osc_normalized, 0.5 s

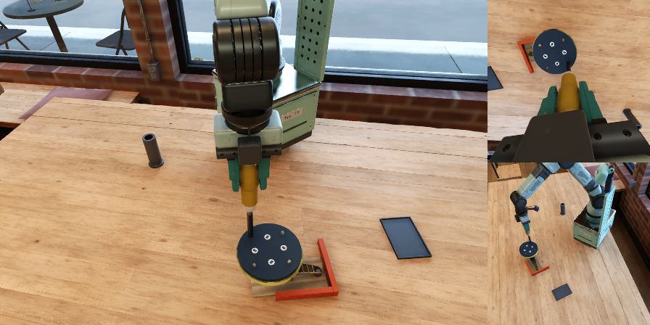R 295 365 288, 0 -2 -100, 87 -49 1, 35. Camera 496 680 667, -39 -63 -67, -83 55 -4

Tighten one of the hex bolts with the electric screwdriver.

[-0.011, -0.014, 0.040, 0.023, -0.006, 0.000, 1.00]
